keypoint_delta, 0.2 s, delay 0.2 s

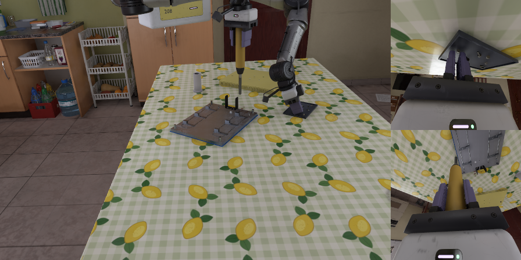R 137 238 1059, 0 100 0, -75 0 66, 31. L 385 549 1172, 40 91 -13, 31 0 95, 8. Base. Camera 571, -3 47 88, 100 6 0

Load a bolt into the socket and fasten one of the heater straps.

R500499500477500520524500479 L500501500498500493502500507
